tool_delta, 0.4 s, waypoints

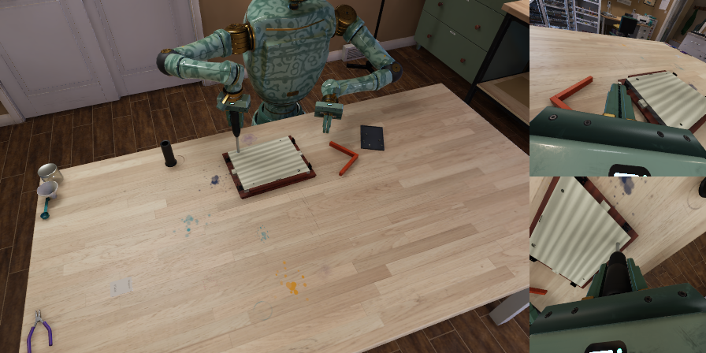R -121 853 1038, 0 100 -1, -98 0 21, 33. L 231 923 1078, -19 25 -95, -98 0 20, 2. Base. Camera 1030, -1 74 67, 100 1 0

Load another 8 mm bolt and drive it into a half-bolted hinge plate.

R500500504500499500467 L500500500500500500498 B500500500
